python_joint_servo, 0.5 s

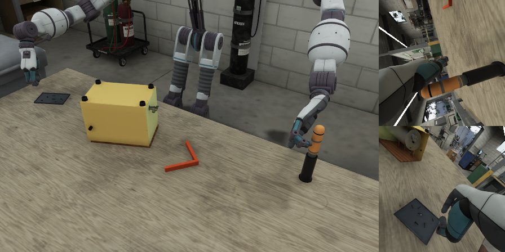R joints 41 49 -19 83 71 -63 -33, 725 -455 90, 0 0 -100, 81 59 0, 2, tips 24 41 133, 27 74 135, 8 54 93. L joints 73 85 -91 77 -99 -16 118, 676 846 185, 64 66 -39, -71 70 0, 0, tips 83 -118 98, 33 -100 130, 7 -105 137. Torso joints 524. Base. Camera 1609 871 856, -71 -39 -58, -48 88 0
right.servo_j([0.708, 0.856, -0.331, 1.448, 1.244, -1.100, -0.579])
right.gripper.move(0.002)
right.move_thumb(0.024, 0.041, 0.133)
right.move_index(0.027, 0.074, 0.135)
right.move_middle(0.008, 0.054, 0.093)
left.servo_j([1.277, 1.490, -1.587, 1.338, -1.727, -0.278, 2.052])
left.gripper.move(0.000)
left.move_thumb(0.083, -0.118, 0.098)
left.move_index(0.033, -0.100, 0.130)
left.move_middle(0.007, -0.105, 0.137)
torso.move(0.524)
base.move(0.000, 0.000, 0.000)

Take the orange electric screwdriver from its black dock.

right.servo_j([0.704, 0.853, -0.334, 1.441, 1.245, -1.097, -0.583])
right.gripper.move(0.003)
right.move_index(0.026, 0.074, 0.135)
left.servo_j([1.329, 1.472, -1.681, 1.245, -1.909, -0.328, 2.261])
left.move_index(0.033, -0.100, 0.129)
torso.move(0.526)
